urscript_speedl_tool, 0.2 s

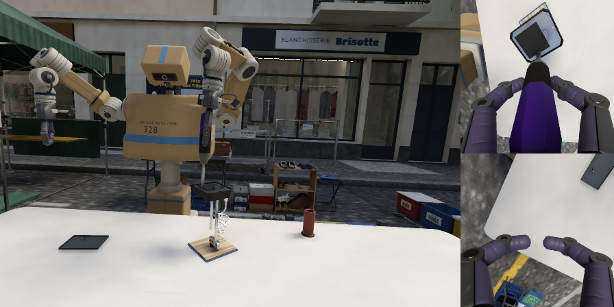R -647 117 828, 0 100 0, 46 0 -89, 14, tips 0 -16 130, 0 15 131. L -73 64 702, -10 99 0, 12 2 -99, 27, tips 0 23 145, 0 -21 145. Base. Camera 409, 1 14 99, 100 -4 0

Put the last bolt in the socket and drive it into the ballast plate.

speedl(in_tool([0.000, 0.000, 0.000, 0.00, 0.00, 0.00]), a=5) # right
rq_move(226) # right
set_thumb([0.000, 0.000, 0.000]) # right
set_index([0.000, 0.000, 0.000]) # right
speedl(in_tool([0.002, 0.000, 0.002, 0.00, 0.00, 0.00]), a=5) # left
rq_move(231) # left
set_thumb([0.000, 0.000, 0.000]) # left
set_index([0.000, 0.000, 0.000]) # left
set_base([0.000, 0.000, 0.00])
